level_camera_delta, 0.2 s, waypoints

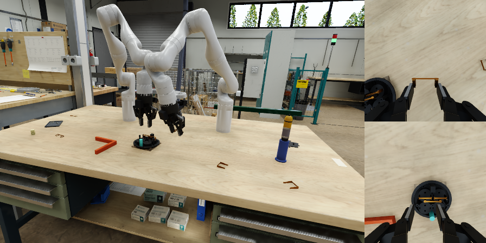R -176 296 954, 1 100 0, 89 -1 -46, 43. L -20 295 849, 24 94 24, 71 0 -71, 45. Camera 410, 1 29 96, 100 -3 0

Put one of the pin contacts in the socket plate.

R500500500500500500500 L489497496504482497490
